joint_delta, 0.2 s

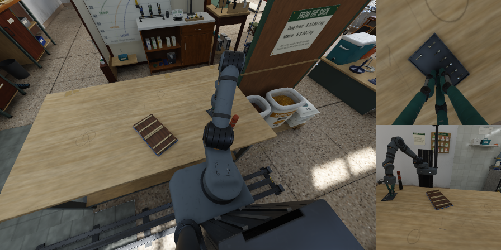R joints 14 15 47 109 -15 23 140, 532 -236 16, 2 -8 -100, 23 -97 8, 12. Torso joints 726. Base. Camera 8 148 788, 54 -16 -83, -29 -96 0

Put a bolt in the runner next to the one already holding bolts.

R500500500500500500500488
